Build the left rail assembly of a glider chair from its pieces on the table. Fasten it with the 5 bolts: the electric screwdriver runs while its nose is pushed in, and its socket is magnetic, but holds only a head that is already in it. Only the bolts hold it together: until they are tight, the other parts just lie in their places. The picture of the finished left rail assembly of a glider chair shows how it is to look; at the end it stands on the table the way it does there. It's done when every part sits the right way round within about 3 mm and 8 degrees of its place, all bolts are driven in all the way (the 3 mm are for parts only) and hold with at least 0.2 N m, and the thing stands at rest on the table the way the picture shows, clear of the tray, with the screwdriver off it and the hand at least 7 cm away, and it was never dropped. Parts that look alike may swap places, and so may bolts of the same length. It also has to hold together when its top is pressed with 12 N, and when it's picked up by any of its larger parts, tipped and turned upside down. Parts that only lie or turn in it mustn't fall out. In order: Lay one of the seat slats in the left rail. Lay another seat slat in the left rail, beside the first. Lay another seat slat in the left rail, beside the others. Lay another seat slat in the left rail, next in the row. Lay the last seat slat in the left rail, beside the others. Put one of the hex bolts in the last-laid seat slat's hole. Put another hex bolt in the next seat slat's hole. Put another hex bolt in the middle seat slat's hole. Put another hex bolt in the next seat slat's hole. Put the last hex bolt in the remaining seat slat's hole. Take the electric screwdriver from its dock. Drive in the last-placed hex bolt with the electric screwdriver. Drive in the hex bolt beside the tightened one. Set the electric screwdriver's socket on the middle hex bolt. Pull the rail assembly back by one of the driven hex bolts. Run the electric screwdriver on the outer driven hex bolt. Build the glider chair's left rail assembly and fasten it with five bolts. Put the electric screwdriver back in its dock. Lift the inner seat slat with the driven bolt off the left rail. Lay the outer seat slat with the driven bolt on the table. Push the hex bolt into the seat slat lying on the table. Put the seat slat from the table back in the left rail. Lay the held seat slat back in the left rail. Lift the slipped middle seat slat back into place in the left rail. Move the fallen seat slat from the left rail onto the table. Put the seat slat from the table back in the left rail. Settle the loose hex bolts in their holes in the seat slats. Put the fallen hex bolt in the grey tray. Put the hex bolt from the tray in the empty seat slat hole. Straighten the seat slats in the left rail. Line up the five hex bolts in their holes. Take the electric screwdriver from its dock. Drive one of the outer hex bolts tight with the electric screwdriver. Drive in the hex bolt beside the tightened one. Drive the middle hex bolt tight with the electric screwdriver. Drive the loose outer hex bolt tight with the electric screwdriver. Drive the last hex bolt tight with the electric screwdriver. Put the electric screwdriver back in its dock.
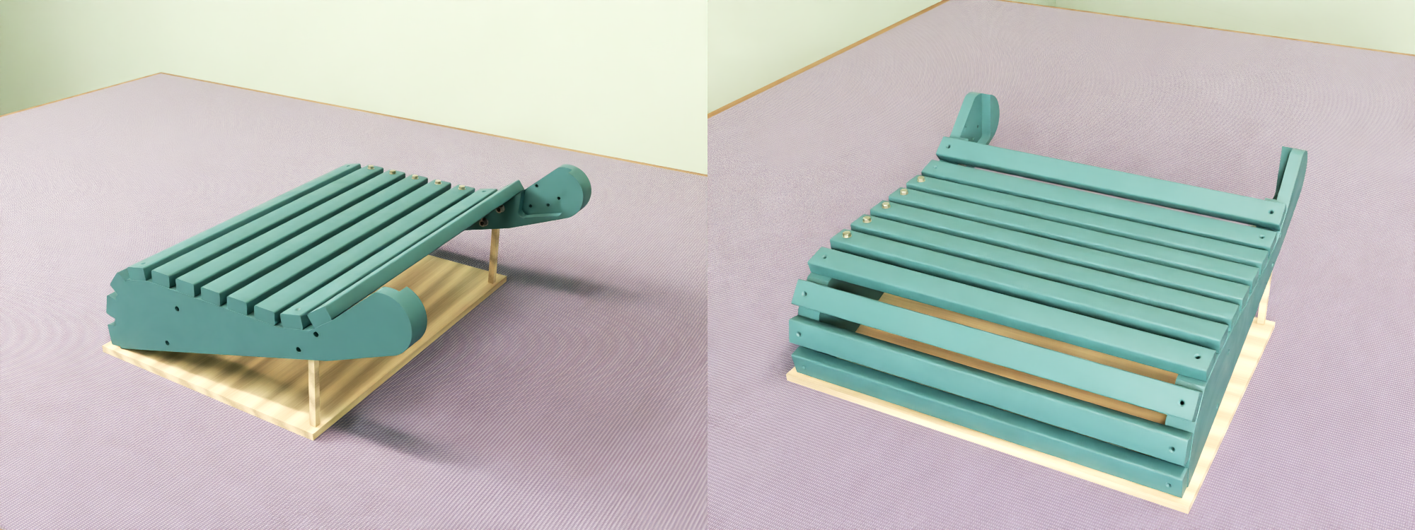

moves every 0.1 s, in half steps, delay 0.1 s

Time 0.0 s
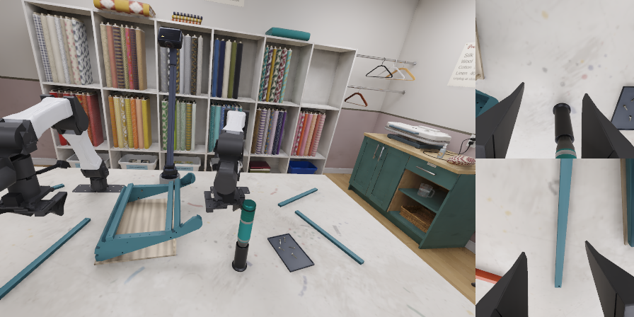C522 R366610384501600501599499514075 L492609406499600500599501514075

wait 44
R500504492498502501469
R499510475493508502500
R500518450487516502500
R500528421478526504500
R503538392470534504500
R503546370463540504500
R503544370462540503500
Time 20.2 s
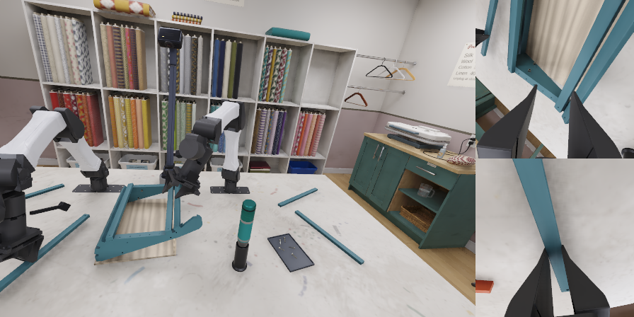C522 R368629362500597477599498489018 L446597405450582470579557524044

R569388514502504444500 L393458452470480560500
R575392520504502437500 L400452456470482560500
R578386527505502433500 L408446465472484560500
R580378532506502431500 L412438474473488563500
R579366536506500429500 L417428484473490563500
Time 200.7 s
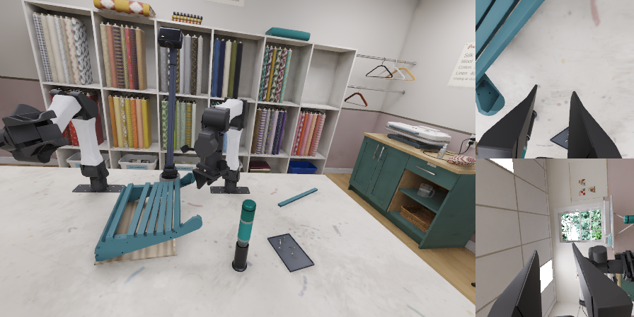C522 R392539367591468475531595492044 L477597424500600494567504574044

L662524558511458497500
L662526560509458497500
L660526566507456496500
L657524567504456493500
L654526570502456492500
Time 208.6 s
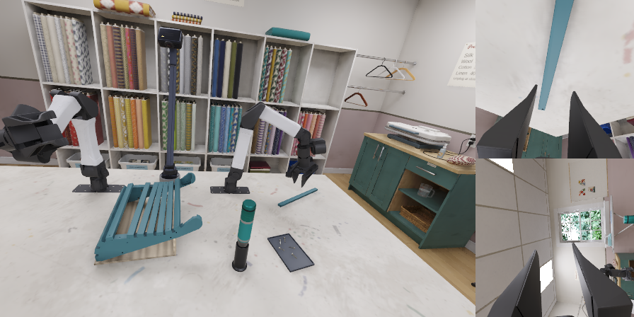C522 R392539366591468475531595492044 L584619486530594519444501583044

L507594483
L515578492512494489500
L518560497
L516542501
L515528500
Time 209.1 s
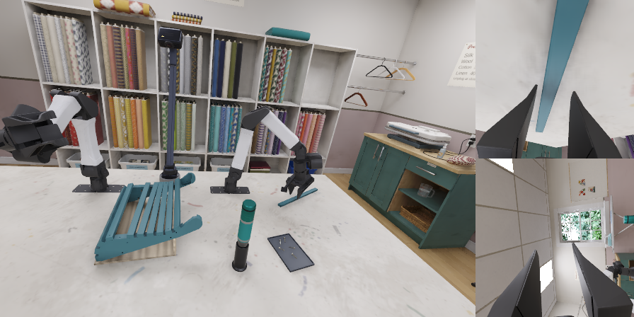C522 R392539366591468475531595492044 L582633483531592524444497583044

L511520499
hold
hold
hold
L496516499502498501460
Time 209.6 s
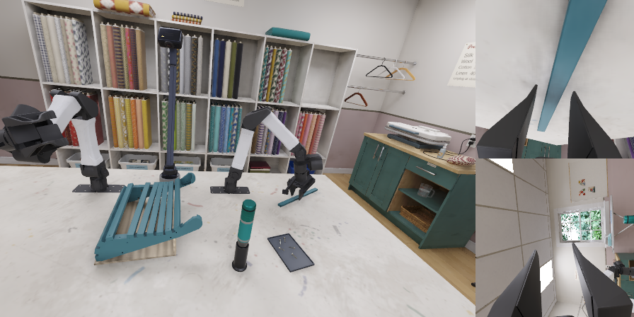C522 R392539366591468475531595492044 L584634483534591525443499582044

L496516501502498501460
L494516500501498502463
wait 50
L496514499
R509508497506494500500 L502490499501498498500
R522504496513490500500 L512462495500498492500
R533506495523486499500 L513434491498500491500
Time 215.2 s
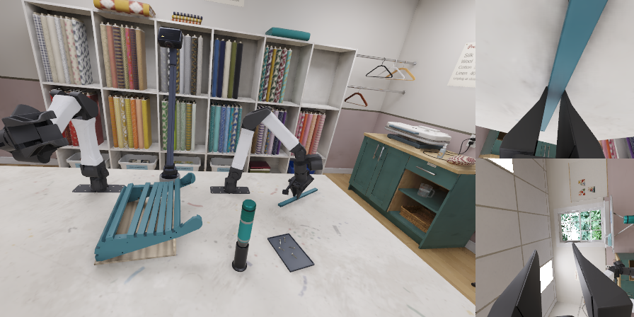C522 R392539366591468475531595492044 L584634483534591525443499582018

R544510492535482496500 L511410484494500492500
R554514493545476495500 L509392469486502492500
R559518492554474493500 L506382450476504489500
R558522494560472493500 L491388424462506493500
R558526494565472492500 L471400400451510498500
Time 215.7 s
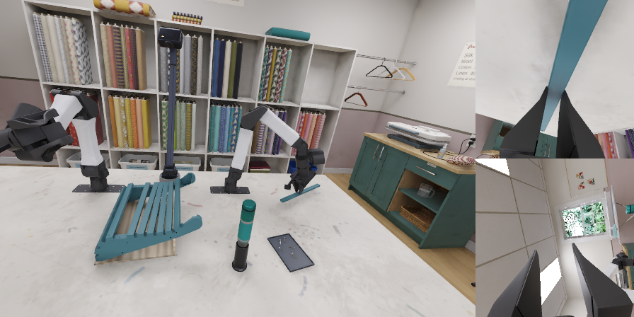C522 R397540367593469478533594506044 L586625481537590523443502582018

R559528497567472493500 L455406383441512501500
R561530499569474493500 L447406370434516504500
R560530501571474494500 L438400363430518504500
R562530504571474494500 L433396359428520504500
R561528505571474494500 L426390361427522506500
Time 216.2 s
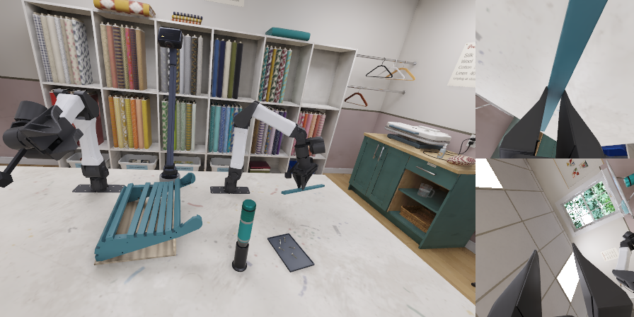C522 R406543368594472483533586538044 L581612466537593498448523583018

R560526509571476494500 L417388365429524506500
R559526511570476496500 L404392372430526511500
R559524513572478496500 L392398379433528516500
R556522514572478496500 L382398384434532518500
R554520516571478498500 L376398390434534518500
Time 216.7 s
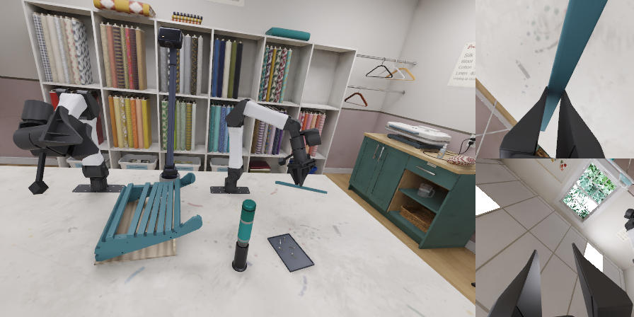C522 R415546371596475488527569567044 L569599447531587463457548577018

R550518515565480498500 L380404404441532516500
R542516512559484499500 L392414422448530514500
R539516509552486499500 L402424438455526512500
R535514508548488500500 L411434449459524511500
R538514513550488500500 L403432453459528513500
